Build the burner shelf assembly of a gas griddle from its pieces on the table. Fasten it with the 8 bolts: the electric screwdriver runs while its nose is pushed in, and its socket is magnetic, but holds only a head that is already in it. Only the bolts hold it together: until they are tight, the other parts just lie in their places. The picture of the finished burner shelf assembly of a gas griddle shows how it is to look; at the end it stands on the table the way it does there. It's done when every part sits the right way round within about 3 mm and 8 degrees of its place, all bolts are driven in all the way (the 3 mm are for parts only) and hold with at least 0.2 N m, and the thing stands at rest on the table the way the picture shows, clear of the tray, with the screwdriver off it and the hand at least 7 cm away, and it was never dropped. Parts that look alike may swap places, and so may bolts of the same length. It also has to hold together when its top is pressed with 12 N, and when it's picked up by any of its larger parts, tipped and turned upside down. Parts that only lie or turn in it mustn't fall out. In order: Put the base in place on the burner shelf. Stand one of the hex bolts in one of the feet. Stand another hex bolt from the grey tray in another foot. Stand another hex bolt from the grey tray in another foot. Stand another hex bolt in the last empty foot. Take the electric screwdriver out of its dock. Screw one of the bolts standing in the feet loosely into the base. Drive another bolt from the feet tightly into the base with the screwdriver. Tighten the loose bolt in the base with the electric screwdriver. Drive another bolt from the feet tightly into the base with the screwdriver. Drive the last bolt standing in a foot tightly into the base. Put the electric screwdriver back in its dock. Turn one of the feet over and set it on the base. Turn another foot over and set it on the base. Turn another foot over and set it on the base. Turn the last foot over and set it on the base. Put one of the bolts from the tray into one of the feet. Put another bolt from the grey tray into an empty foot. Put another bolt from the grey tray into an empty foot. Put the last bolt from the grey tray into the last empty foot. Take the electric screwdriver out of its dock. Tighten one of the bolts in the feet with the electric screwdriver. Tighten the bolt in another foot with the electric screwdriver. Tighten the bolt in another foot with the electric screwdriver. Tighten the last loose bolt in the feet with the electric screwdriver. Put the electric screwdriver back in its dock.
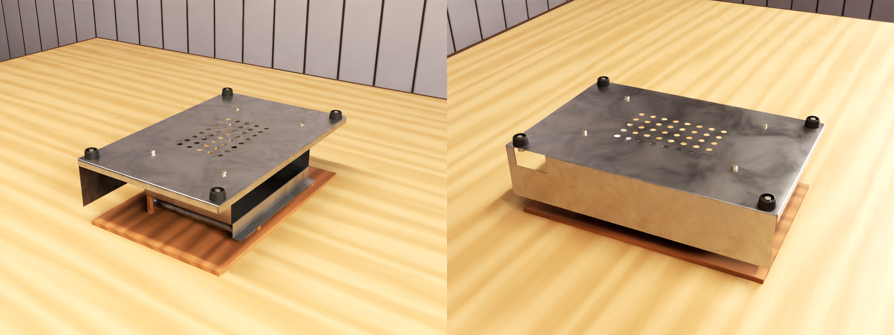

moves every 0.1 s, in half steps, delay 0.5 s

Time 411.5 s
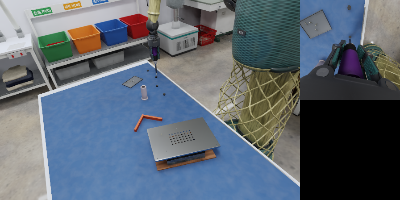C538 R493658588500600501597499523034e526485593

hold
hold
hold
hold
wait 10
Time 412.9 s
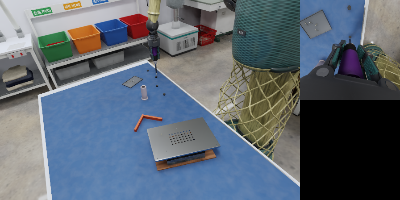C538 R493658588500600501597499523034e526485593

hold
hold
hold
hold
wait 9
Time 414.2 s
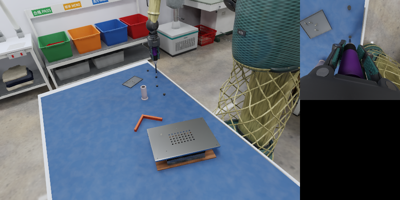C538 R493658588500600501597499523034e526485593

hold
hold
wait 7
R504496496
R508494479
